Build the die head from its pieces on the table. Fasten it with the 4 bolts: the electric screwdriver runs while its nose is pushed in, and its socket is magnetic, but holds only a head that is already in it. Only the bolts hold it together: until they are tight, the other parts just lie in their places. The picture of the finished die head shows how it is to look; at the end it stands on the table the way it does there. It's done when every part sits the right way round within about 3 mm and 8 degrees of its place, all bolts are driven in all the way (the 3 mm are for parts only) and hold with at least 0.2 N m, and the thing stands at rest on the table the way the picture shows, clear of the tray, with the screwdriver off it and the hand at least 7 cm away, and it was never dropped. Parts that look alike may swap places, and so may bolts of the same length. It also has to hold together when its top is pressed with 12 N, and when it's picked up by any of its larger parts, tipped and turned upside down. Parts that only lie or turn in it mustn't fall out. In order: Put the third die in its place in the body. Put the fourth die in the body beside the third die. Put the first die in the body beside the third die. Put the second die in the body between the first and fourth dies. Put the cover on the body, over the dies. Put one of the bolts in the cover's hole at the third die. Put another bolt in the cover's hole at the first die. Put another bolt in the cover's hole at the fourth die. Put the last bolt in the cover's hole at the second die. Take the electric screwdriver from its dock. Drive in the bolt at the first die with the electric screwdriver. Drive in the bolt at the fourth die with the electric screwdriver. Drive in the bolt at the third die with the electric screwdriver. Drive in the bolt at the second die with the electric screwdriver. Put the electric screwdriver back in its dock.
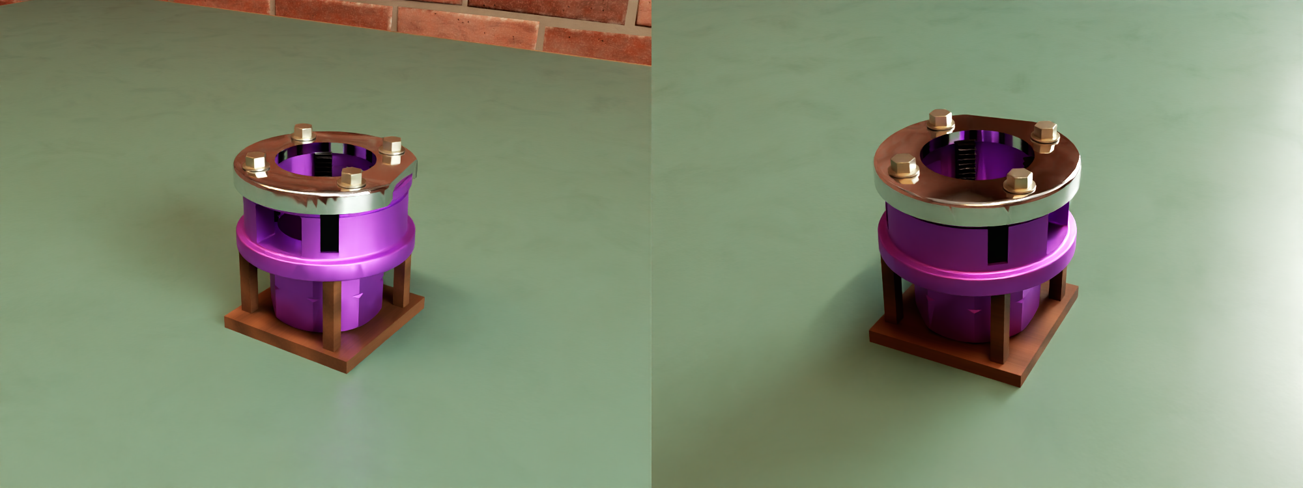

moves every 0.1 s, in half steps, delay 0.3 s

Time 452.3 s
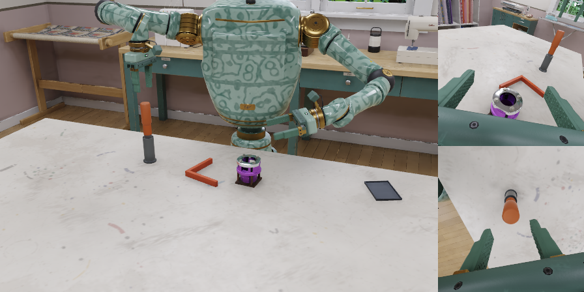C523 R438610625499600502455501411056e399553686 L541631582403521490490500599106e643611641

hold
hold
hold
hold
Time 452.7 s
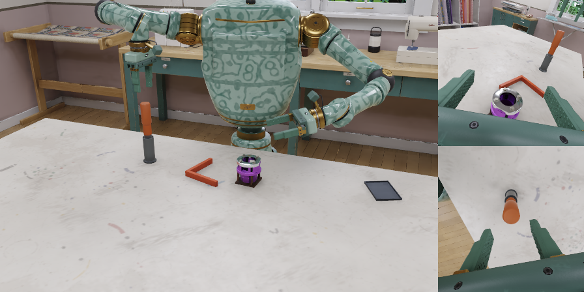C523 R438610625499600502455501411056e399553686 L541631582403521490490501599106e643611641

hold
hold
hold
hold
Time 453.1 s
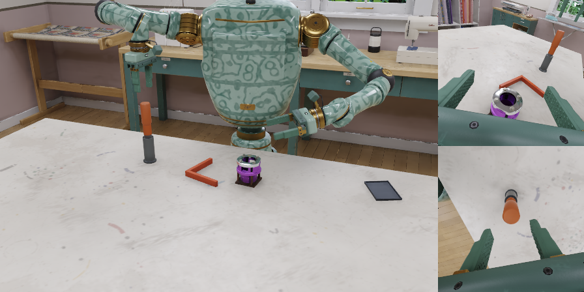C523 R438610625499600502455501411056e399553686 L541631582403521490490501599106e643611641

done
